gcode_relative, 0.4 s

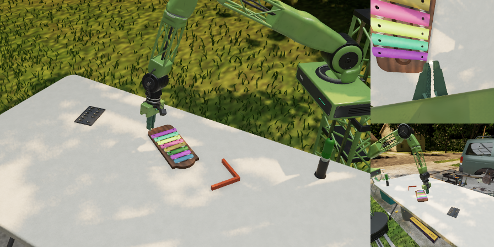R 890 -48 66, 15 10 -98, 72 67 18, 8. Base. Camera 979 1360 1123, -14 -80 -59, -99 17 1

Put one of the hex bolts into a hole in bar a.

G91 G1 X-79.0 Y52.8 Z-2.7 A6.2 B12.7 C-3.2 S0.5
